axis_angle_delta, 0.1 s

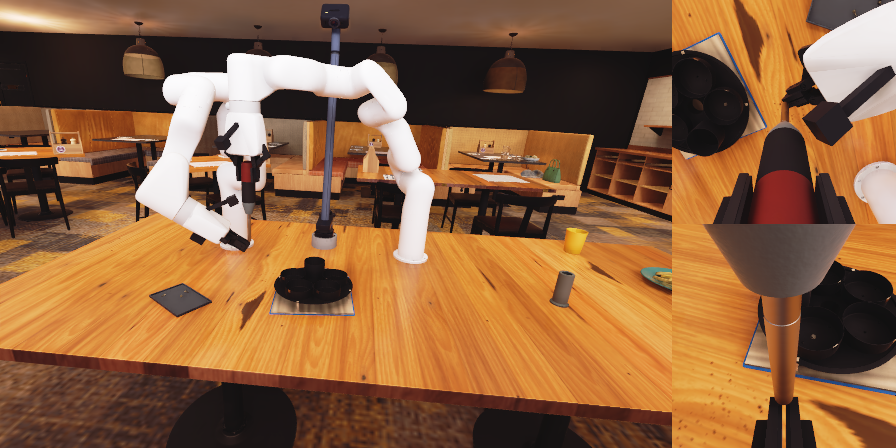R 379 -199 138, -25 78 -58, 95 31 0, 2. L 370 -172 337, -1 0 -100, -29 -96 0, 37. Camera 1243 126 488, -95 -6 -30, -8 100 4

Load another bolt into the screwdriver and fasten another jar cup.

right position: 0.0 0.0 -0.1; gripper: 1.7
left position: 0.0 0.0 0.1; rotation: 0.83 0.56 0.01 0.2; gripper: 0.0
